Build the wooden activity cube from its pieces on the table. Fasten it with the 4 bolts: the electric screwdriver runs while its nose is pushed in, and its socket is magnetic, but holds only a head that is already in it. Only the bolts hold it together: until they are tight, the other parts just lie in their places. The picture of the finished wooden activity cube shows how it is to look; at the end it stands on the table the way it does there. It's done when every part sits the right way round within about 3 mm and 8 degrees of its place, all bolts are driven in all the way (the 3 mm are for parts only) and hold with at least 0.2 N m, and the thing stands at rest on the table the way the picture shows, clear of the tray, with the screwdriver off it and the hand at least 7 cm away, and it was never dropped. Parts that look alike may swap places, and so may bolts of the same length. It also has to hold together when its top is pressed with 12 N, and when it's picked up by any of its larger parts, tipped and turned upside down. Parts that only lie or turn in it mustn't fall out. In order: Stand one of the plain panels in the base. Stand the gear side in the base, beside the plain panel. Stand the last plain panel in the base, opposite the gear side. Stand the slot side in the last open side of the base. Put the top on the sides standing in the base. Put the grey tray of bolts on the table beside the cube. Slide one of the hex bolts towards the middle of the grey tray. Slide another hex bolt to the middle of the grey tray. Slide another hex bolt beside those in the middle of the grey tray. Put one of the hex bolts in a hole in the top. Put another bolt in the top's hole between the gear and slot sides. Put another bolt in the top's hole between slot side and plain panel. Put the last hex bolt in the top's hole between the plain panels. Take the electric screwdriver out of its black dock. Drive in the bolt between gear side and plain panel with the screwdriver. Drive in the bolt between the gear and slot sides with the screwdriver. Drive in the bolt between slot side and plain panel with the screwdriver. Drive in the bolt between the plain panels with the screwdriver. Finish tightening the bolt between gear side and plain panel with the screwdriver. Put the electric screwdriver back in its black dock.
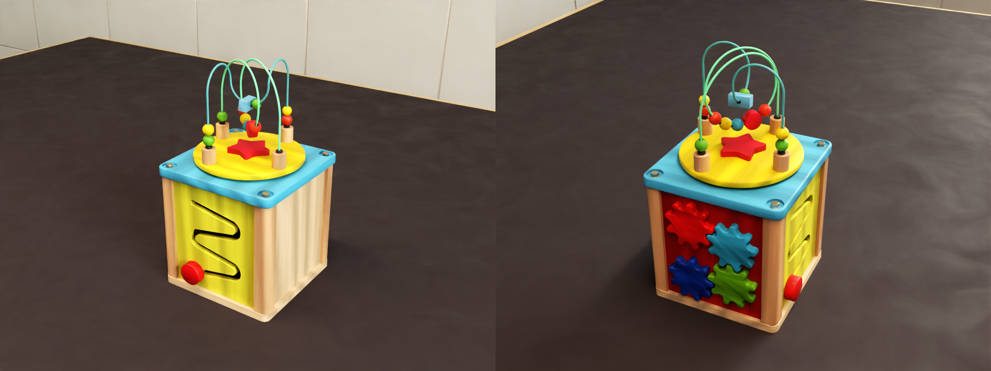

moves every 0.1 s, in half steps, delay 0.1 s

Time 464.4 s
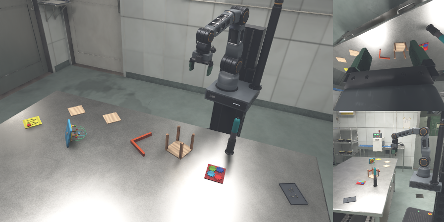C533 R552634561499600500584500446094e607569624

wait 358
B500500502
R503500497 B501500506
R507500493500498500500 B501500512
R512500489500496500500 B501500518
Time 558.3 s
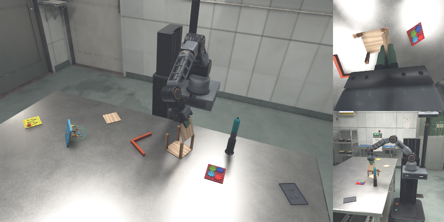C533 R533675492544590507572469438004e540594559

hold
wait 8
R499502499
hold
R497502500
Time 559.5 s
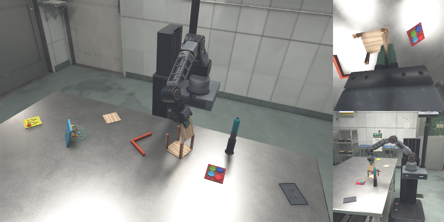C533 R533675492544589507572469438004e540594559

R497502503
R497502503500500503500
R499502501504500507500
R503502497511500514500
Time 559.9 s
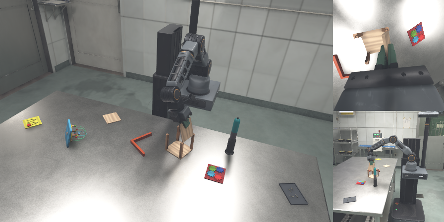C533 R533675492543590507572470438004e540594559

R509500492517500520500
R512500489519500523500
R512502489518500522500
R510504490512500516500
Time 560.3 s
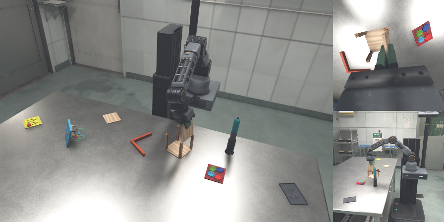C533 R535675490529594520575490435004e544597555

R504502496505500509500
R501500499
hold
hold
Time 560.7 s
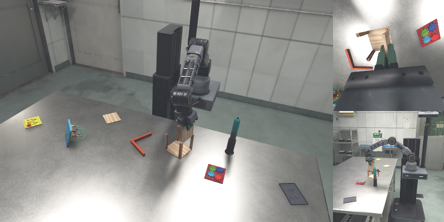C533 R535676489525594522576495435004e545598554

hold
R501504499501500501500
R504512496506500506500
R504526496506500506500
R503540497504498504500
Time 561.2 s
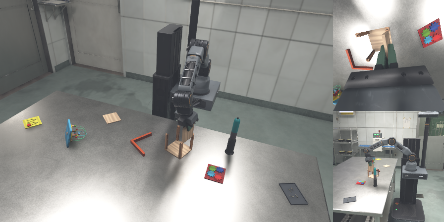C533 R536679489522594525576499435004e545600553

R500548500
R500554500
R501558501
R501558501
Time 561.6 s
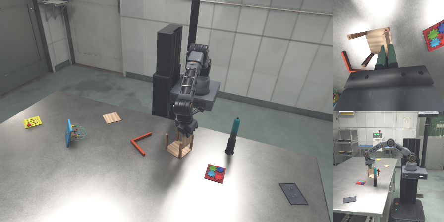C533 R536691489522594526576500435004e545605549

R500548500
R500536500
R500526500
R500518500
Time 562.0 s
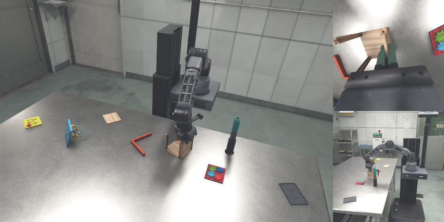C533 R536698489522594526576500435004e544609547

R499510499
R500504500
hold
hold
hold
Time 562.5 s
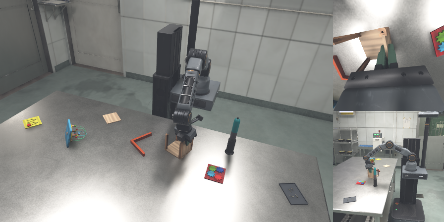C533 R536699489522594526576500435004e544609547

hold
hold
R500504500500502500514
R500504500500502500511
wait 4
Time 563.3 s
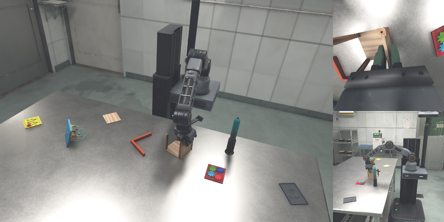C533 R536699489522594525576500435015e544609547

hold
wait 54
R501488499
R501468499
R501448499500498500540
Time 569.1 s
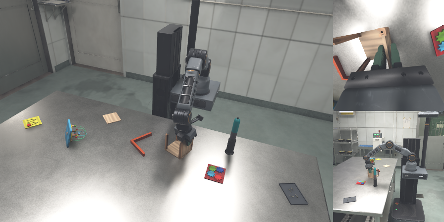C533 R536697489522594525576500435015e544608547

R500436500499498501540
R510434493494496503540
R523440481487492507540
R543462467483486511540
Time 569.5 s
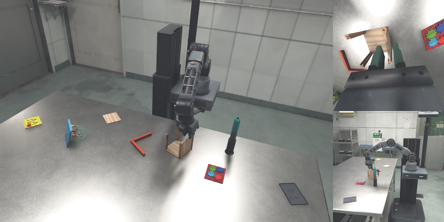C533 R538683487519596522578499437033e547601551

R560496456483480514540
R570524449486478511540
R570542449487480510540
R569548450487482507539
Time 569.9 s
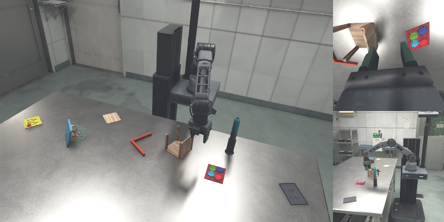C533 R554687475507599512587499451068e556604548

R570552452487482507500
R566554453487482507500
R562554455487482507500
R549546461487486504500
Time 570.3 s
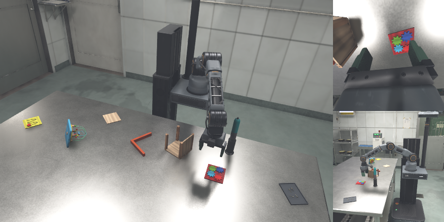C533 R566697467502600505592500461094e564614542

R536534471490490504500
R520518483491494503500
R509508492
hold
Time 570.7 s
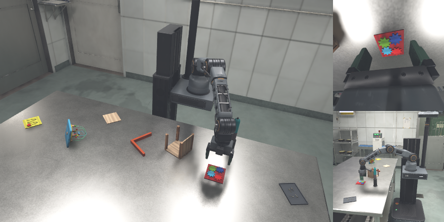C533 R572702463500600499594500466094e567618540

R499500501500500500500
hold
R500500500
hold
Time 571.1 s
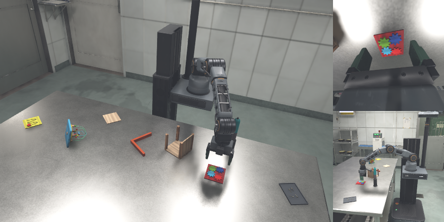C533 R571702463500600499594500466094e567618540

hold
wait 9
R499512496
R496530487
R493546479
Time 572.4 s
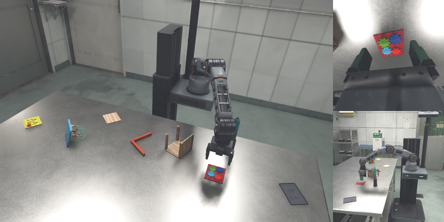C533 R571705461500600499594500466094e566621539

R492552474
R493546481
R497536489
R500526494
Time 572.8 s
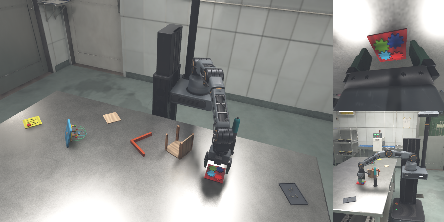C533 R570714457500600500594500466094e566633536

R500522497
R501514499
hold
hold
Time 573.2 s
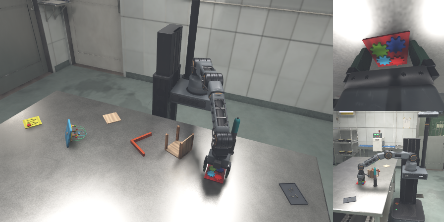C533 R570718457500600499594500466094e566636536

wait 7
R500500500500500500460
R500500500500500500460
R500500500500500500460
hold
R500500500500500500460
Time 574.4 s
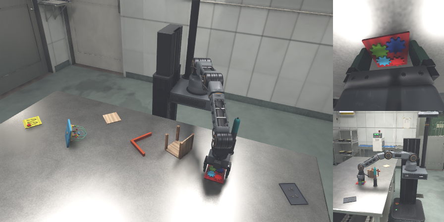C533 R570718457500600499594500466087e566636536

R500500500500500500490
R500500500500500500490
R500500500500500500490
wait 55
R499482501
R499458501
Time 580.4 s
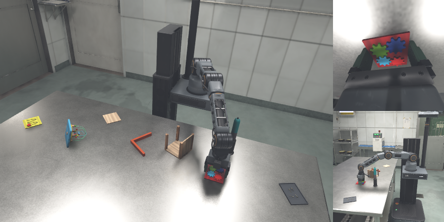C533 R570717457500600499594500466087e566635536

R497436503500502500500
R497428506500506500500
R491430508500518500500
R486438514500530500500
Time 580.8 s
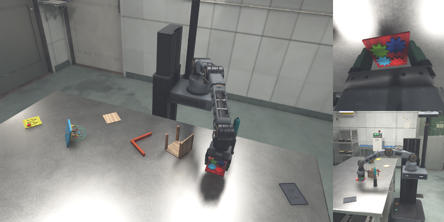C533 R569701459500600499591500458087e565624538

R481448518501538499500
R478456518501540499500
R476460521501540501500
R473460523501540501500
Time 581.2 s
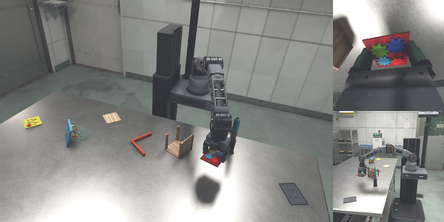C533 R564693462500600499577500436087e563614542

R470462526500538500500
R467466526500538500500
R467468529500540500500
R467466532500540500500
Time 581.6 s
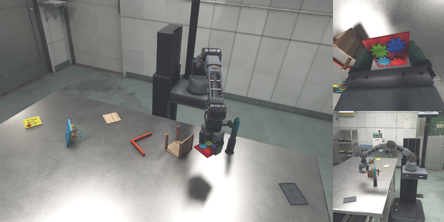C533 R558685468500600499555499417087e560604547

R464468532500540500500
R464472532501538501500
R463474533501538501500
R464474535500540500500
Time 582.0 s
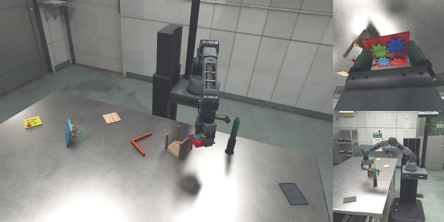C533 R550679475499600499529499404087e557597553

R462478536500540500500
R463482533501540499500
R464486532501538499500
R465488530500538500500
